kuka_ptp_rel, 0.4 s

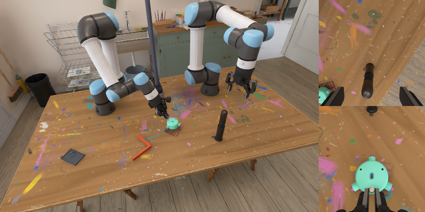R joints 30 4 137 167 76 -25, 369 -22 114, 24 43 -87, 85 -53 -3, 8. L joints -5 -5 100 95 90 115, 520 324 313, -2 0 -100, 87 50 -1, 82. Camera 1172 -193 853, -77 13 -63, 21 98 -6

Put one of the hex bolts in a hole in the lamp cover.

R: PTP_REL {A1 0.36, A2 1.54, A3 0.07, A4 1.08, A5 0.64, A6 0.02}
R: GRIP(5.5)
